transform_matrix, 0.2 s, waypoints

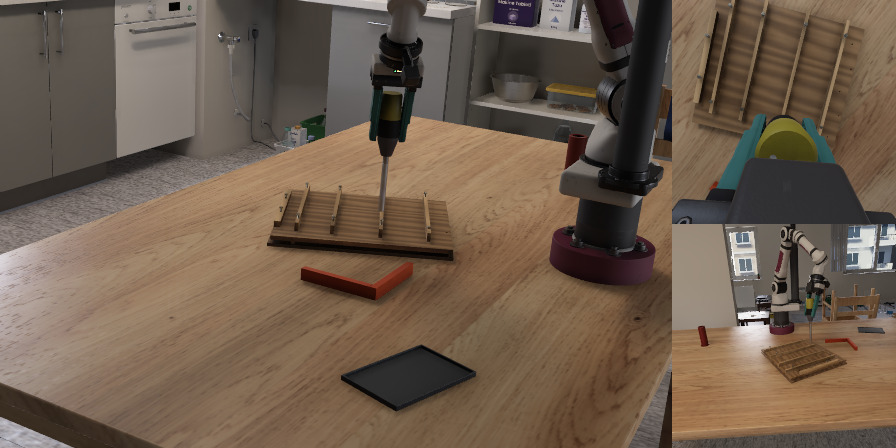R 356 134 196, 17 -24 -95, -83 -56 -1, 38. Camera -309 1556 567, 44 -84 -32, -87 -49 6
matrix: 0.534 -0.828 0.174 0.356 -0.792 -0.561 -0.241 0.134 0.297 -0.009 -0.955 0.196; gripper: 0.038

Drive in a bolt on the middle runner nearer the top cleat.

matrix: 0.534 -0.827 0.175 0.355 -0.791 -0.562 -0.244 0.135 0.300 -0.008 -0.954 0.190; gripper: 0.028
